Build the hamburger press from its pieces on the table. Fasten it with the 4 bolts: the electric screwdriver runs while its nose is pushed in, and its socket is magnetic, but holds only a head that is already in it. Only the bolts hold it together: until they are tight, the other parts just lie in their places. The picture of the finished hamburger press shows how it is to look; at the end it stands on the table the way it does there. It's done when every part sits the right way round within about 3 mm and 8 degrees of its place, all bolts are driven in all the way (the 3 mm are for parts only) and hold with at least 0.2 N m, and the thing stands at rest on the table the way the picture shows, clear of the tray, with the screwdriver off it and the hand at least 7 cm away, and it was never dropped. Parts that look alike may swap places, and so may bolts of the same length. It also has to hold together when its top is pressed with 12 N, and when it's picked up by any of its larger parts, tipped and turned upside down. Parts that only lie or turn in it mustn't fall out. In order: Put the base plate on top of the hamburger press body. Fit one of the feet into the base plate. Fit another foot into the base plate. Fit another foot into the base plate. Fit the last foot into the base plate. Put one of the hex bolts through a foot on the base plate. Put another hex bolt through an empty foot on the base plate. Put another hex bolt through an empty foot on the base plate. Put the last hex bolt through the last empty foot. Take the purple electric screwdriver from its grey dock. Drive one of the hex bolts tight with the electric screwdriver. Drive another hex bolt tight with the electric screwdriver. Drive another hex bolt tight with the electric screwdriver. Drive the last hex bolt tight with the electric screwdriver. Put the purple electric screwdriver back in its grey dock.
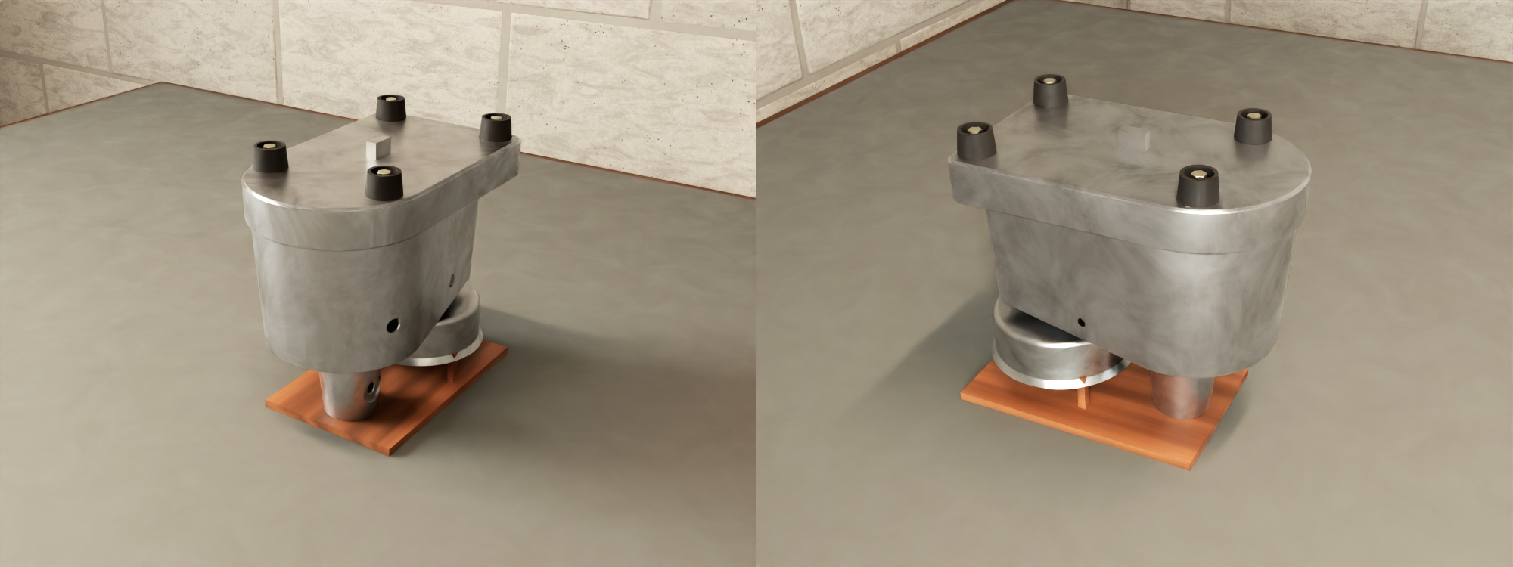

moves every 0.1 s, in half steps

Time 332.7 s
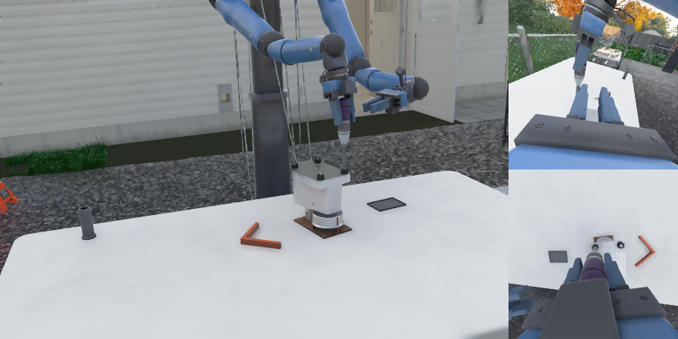C517 R564588636512598482416501446041e513532714 L586583665416515448448501585023e598565765

hold
hold
R500520500
hold
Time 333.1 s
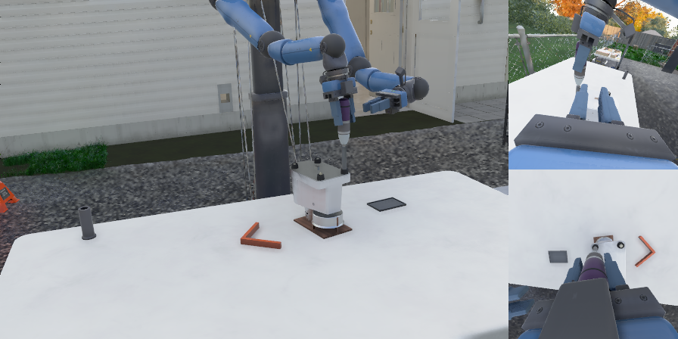C517 R564588636512598482416501446041e513532714 L586583665416515448448501585023e598565765

R500520500
hold
R500520500
hold
